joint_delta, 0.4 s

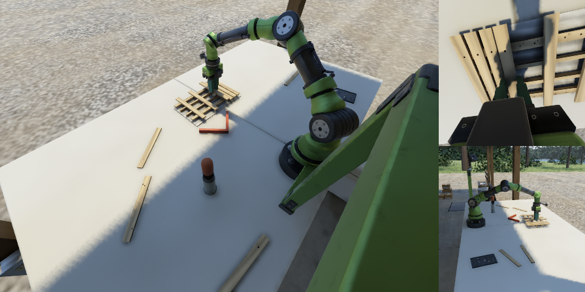R joints 27 57 37 65 -56 80 168, 546 -82 811, 1 -1 -100, 3 100 -1, 22. Camera 29 445 1297, 40 -44 -80, -74 -67 0

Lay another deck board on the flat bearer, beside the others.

R501503498506501489506491
